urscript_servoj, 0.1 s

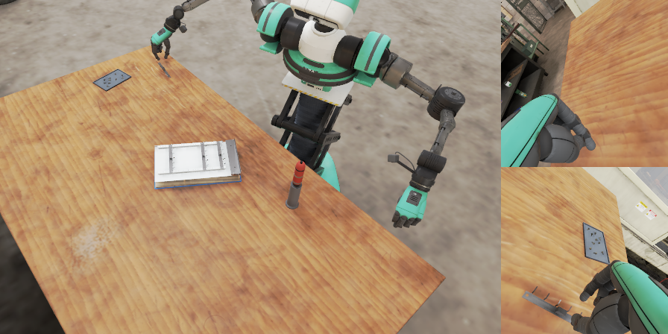R joints 80 136 -99 95 121 -29 -24, 176 -723 69, 0 0 -100, 84 -54 0, 10, tips 15 29 125, 15 65 125, 6 44 74, -10 40 66, -21 39 60. L joints 70 79 -55 84 81 -56 4, 581 500 124, 1 0 -100, -100 0 -1, 0, tips 10 -56 118, 20 -37 118, 6 -45 63, -10 -43 56, -21 -42 51. Torso joints 180. Base. Camera 1436 392 1115, -61 -29 -74, -49 87 6
servoj([1.3910, 2.3758, -1.7339, 1.6640, 2.1081, -0.5001, -0.4211]) # right
rq_move(229) # right
set_thumb([0.015, 0.029, 0.125]) # right
set_index([0.015, 0.065, 0.125]) # right
set_middle([0.006, 0.044, 0.074]) # right
set_ring([-0.010, 0.040, 0.066]) # right
set_little([-0.021, 0.039, 0.060]) # right
servoj([1.2196, 1.3754, -0.9525, 1.4647, 1.4216, -0.9783, 0.0649]) # left
rq_move(255) # left
set_thumb([0.010, -0.056, 0.118]) # left
set_index([0.020, -0.037, 0.118]) # left
set_middle([0.006, -0.045, 0.063]) # left
set_ring([-0.010, -0.043, 0.056]) # left
set_little([-0.021, -0.042, 0.051]) # left
set_torso([0.180])
set_base([0.000, 0.000, 0.0000])

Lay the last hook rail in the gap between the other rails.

servoj([1.3938, 2.3469, -1.7836, 1.6648, 2.0920, -0.4508, -0.4087]) # right
rq_move(228) # right
set_index([0.015, 0.064, 0.126]) # right
set_middle([0.006, 0.044, 0.073]) # right
set_little([-0.021, 0.039, 0.059]) # right
set_thumb([0.017, -0.066, 0.113]) # left
set_index([0.021, -0.029, 0.113]) # left
set_middle([0.006, -0.044, 0.064]) # left
set_little([-0.021, -0.041, 0.051]) # left
set_base([0.000, 0.000, -0.0001])
